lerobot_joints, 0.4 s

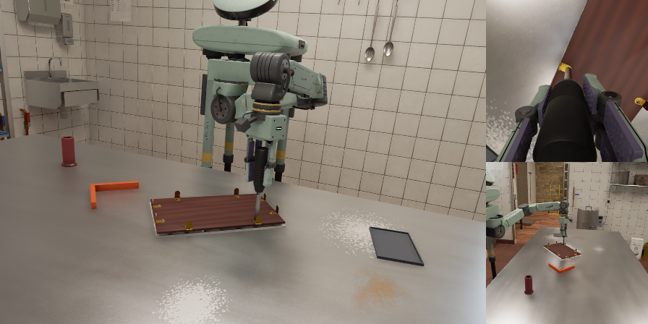R joints -73 106 82 83 76 99 16, 718 280 132, 2 1 -100, -47 -88 -2, 34. Torso joints 544. Base. Camera 1494 492 403, -91 -30 -29, -34 94 8
{"j1.pos": -72.9, "j2.pos": 106.5, "j3.pos": 82.1, "j4.pos": 82.7, "j5.pos": 75.5, "j6.pos": 98.6, "j7.pos": 15.9, "grip.pos": 28, "t1.pos": 543.7, "forward.pos": 0.0, "left.pos": 0.0, "turn_left.pos": 0.0}

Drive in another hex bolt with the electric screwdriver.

{"j1.pos": -75.0, "j2.pos": 106.5, "j3.pos": 80.9, "j4.pos": 85.4, "j5.pos": 75.6, "j6.pos": 97.1, "j7.pos": 15.1, "grip.pos": 0, "t1.pos": 543.4, "forward.pos": 0.0, "left.pos": 0.0, "turn_left.pos": 0.0}
